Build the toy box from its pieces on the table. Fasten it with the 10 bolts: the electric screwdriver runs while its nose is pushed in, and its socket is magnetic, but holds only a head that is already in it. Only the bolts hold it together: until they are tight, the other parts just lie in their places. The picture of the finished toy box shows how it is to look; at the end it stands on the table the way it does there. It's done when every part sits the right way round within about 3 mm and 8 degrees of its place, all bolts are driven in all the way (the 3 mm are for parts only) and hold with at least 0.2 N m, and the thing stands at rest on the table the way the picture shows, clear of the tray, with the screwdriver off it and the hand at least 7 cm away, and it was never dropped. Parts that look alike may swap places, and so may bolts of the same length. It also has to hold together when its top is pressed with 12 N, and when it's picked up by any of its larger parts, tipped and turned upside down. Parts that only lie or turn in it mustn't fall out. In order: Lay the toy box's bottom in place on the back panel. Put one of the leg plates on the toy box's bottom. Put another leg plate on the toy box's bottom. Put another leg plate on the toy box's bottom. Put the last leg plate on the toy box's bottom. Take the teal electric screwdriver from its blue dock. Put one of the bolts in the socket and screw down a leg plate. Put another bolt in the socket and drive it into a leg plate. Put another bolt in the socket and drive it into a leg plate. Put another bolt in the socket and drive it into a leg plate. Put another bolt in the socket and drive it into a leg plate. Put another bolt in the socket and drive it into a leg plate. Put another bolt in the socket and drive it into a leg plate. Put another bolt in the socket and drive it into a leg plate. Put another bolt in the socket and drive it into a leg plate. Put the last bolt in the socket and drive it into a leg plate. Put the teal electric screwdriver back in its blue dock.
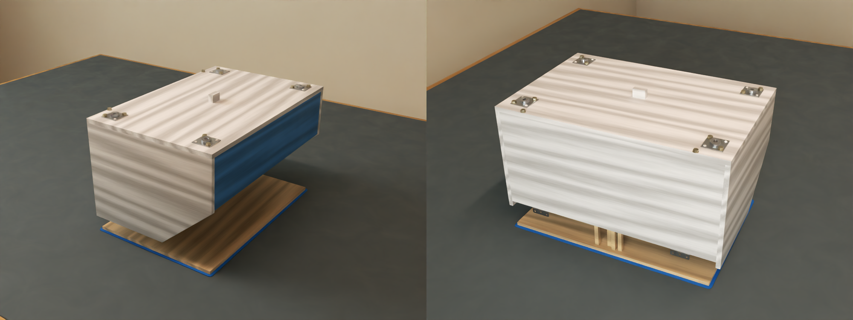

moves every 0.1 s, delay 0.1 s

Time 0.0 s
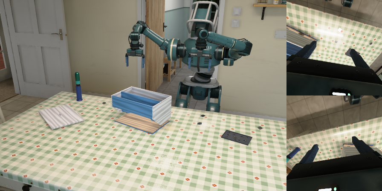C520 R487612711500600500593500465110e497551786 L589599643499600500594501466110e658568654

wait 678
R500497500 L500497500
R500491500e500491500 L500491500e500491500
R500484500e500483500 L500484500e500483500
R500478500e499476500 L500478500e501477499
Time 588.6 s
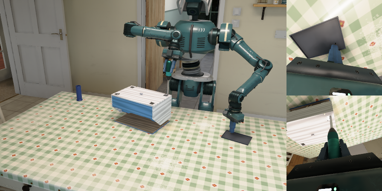C520 R536595618474590464582500443034e482541668 L628677583500600500460500592002e681593629

R499504500 L497497499
L494498499
L492500499
L493501499
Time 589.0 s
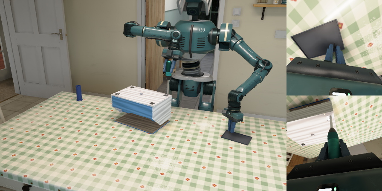C520 R536595618475590464582500443034e482541668 L626676583500600499460501592010e680593628

R500505500 L495501499
hold
R499505500
R499505500
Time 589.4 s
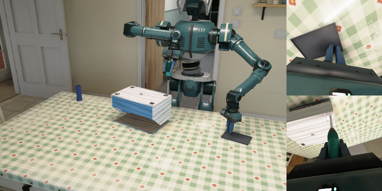C520 R536596618475590463582500443034e482542668 L624676582500600500460501592010e679593627

hold
hold
R500505499
hold
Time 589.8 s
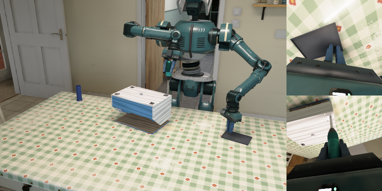C520 R536596618475590464582500443034e482542668 L624676582500600500460501592010e679593627

hold
R499505500
hold
hold
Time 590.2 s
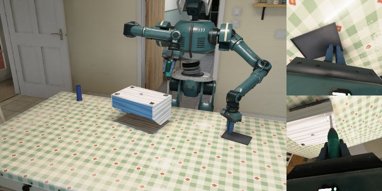C520 R536596618475590464582500443034e482542668 L624676582500600500460501592010e679593627

hold
R499505500
hold
hold
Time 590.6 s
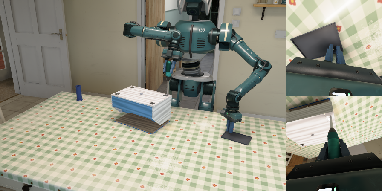C520 R536596618475590463583500444034e481542668 L624676582500600500460501592010e679593627

hold
hold
hold
hold
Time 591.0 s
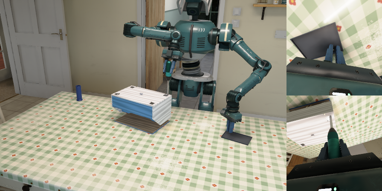C520 R536596618475590463582500443034e481542668 L624676582500600500460501592010e679593627

R500504500
R500502500
R500500500
R500499500
R500497500
R500494500
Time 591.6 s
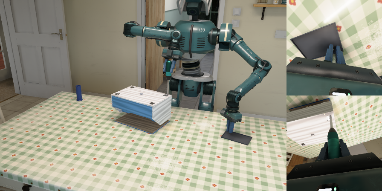C520 R536595618475590463582500443034e482541668 L624676582500600500460501592010e679593627

R500490500
R500487500
R500491501
R500494500
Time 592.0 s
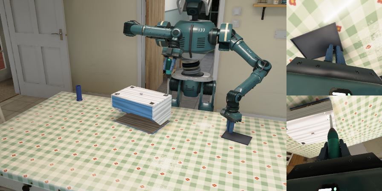C520 R536592618475590464582500443034e482539669 L624676582500600500460501592010e679593627

R500496500
hold
hold
hold
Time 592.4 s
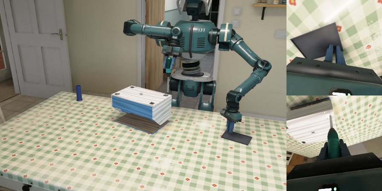C520 R536591618475590464582500443034e482539669 L624676582500600500460501592010e679593627

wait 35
L500500500500497500500
L500500500500494500500
L499500499500491500500
L499500498500488500500
